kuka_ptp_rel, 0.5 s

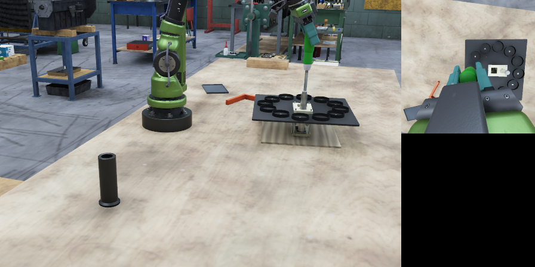R joints -23 9 1 93 -19 60 -11, 445 188 288, 42 15 -89, 34 -94 0, 37. Camera 563 -1418 504, -28 90 -33, 95 30 1

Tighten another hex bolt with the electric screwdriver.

PTP_REL {A1 0.04, A2 0.00, A3 0.00, A4 0.09, A5 0.05, A6 -0.11, A7 -0.01}
GRIP(26.5)
